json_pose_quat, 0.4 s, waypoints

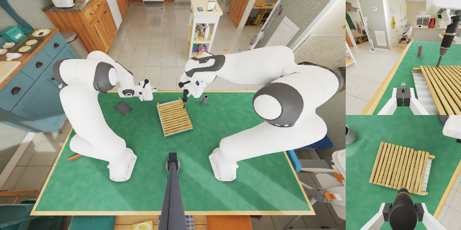R 462 -97 1019, -23 40 -89, 87 50 1, 36. L 587 151 917, 26 -96 -14, -96 -26 0, 2. Head 0 60. Camera -94 0 1656, 50 0 -87, 0 -100 0
{"right": {"position": [0.462, -0.097, 1.019], "rotation": [0.204, -0.486, -0.841, -0.121], "gripper": 0.036}, "left": {"position": [0.587, 0.151, 0.917], "rotation": [0.400, 0.600, -0.457, 0.522], "gripper": 0.002}, "head": [-0.001, 1.048]}

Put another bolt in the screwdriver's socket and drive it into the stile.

{"right": {"position": [0.464, -0.096, 1.017], "rotation": [0.205, -0.486, -0.841, -0.122], "gripper": 0.026}, "left": {"position": [0.588, 0.151, 0.916], "rotation": [0.399, 0.604, -0.457, 0.517], "gripper": 0.000}, "head": [-0.002, 1.049]}
